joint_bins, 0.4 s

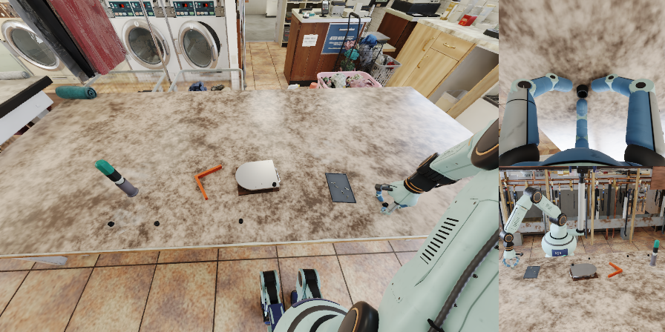R joints 46 33 101 13 39 -11, 329 -363 -1, 0 0 -100, 72 -69 0, 32, tips 0 -24 133, 21 12 132, -21 12 132. Torso joints 155. Base. Camera 57 207 639, 62 -3 -78, -4 -100 0

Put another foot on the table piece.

128 128 128 128 128 128 34 128 134 129 123 125 128 133 125 128 128 128 128 128
